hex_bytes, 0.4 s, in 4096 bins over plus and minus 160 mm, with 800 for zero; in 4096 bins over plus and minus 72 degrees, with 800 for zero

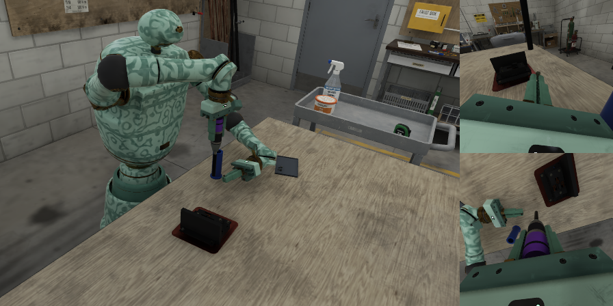R 1 508 980, 0 100 0, -63 0 -78, 35. L 48 709 1030, -75 9 -66, -60 34 72, 3. Base. Camera 784, 4 50 86, 100 -9 0

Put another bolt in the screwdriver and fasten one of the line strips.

7FF7F6873800800800C5F88080EA4F8378E9618FFF800800800
